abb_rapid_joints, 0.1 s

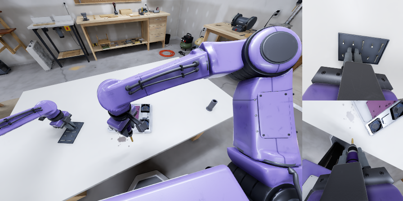R joints 134 14 74 113 -26 -86 61, 326 35 259, 0 0 -100, 77 -64 0, 32. L joints 106 53 41 72 -42 -71 -83, 552 435 22, -2 -7 -100, -95 32 0, 9. Torso joints 702. Base. Camera 126 -17 655, 64 -15 -75, -22 -97 0
T_ROB_R: MoveAbsJ [133.6,14.0,74.0,113.0,-26.0,-86.4,61.3], vmax, fine, tool0;
T_ROB_R: g_MoveTo 32.2;
T_ROB_L: MoveAbsJ [105.9,52.8,40.9,71.6,-42.4,-71.4,-83.0], vmax, fine, tool0;
T_ROB_L: g_MoveTo 9.0;
Set_torso [701.6];
Set_base [0.0,0.0,0.0];

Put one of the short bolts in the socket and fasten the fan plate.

T_ROB_R: MoveAbsJ [133.7,14.0,74.1,113.0,-25.9,-86.5,61.3], vmax, fine, tool0;
T_ROB_R: g_MoveTo 0.1;
T_ROB_L: MoveAbsJ [105.2,52.4,40.7,71.6,-43.2,-70.3,-83.3], vmax, fine, tool0;
T_ROB_L: g_MoveTo 9.5;
